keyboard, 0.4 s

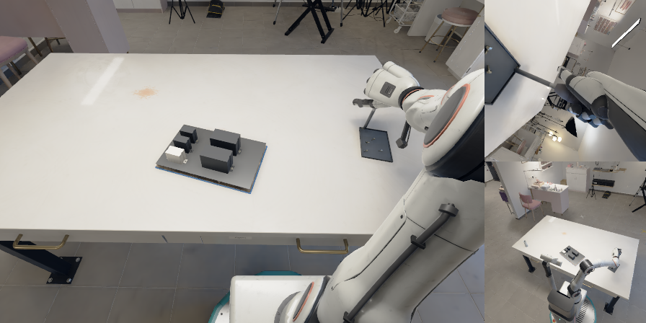R 499 448 701, 63 31 71, -75 1 66, 0, tips 93 135 113, 30 45 98, 8 45 82, -17 46 77, -41 59 63. Base. Head 0 50. Camera 592, 0 77 64, 100 0 0

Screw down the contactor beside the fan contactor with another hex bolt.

> d1 r1 s1 e1
